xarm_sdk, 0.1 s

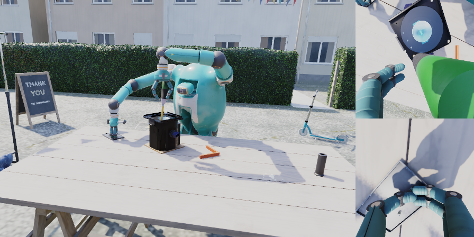R 545 -285 4, 1 0 -100, 76 65 1, 0, tips 0 -5 128, 12 5 130, -12 4 130. L 498 111 342, 3 3 -100, -76 64 -1, 41, tips 0 30 145, 12 -28 146, -12 -29 147. Base. Camera 1514 1061 587, -75 -61 -26, -64 77 3
right.set_servo_cartesian([544.8, -285.5, 4.4, 179.4, 0.2, 130.4])
right.set_gripper_position(0)
right.move_thumb(0.0, -5.3, 128.2)
right.move_index(11.5, 4.7, 129.6)
right.move_middle(-11.5, 3.9, 129.6)
left.set_servo_cartesian([497.7, 111.4, 341.5, -179.6, 2.6, -130.1])
left.set_gripper_position(277)
left.move_thumb(0.0, 29.8, 145.3)
left.move_index(11.5, -28.2, 146.2)
left.move_middle(-11.5, -28.5, 146.5)
base.move(0.0, 0.0, 0.0)

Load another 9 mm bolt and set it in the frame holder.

right.set_servo_cartesian([544.6, -285.5, 4.3, 179.4, 0.2, 130.4])
right.move_thumb(0.0, -4.2, 127.7)
right.move_index(11.5, 3.8, 129.2)
right.move_middle(-11.5, 2.6, 128.9)
left.set_servo_cartesian([499.4, 113.2, 341.5, -179.6, 3.7, -130.1])
left.set_gripper_position(278)
left.move_thumb(0.0, 29.9, 145.3)
left.move_index(11.5, -27.9, 146.4)
left.move_middle(-11.5, -28.4, 146.6)
base.move(-0.1, 0.1, 0.0)
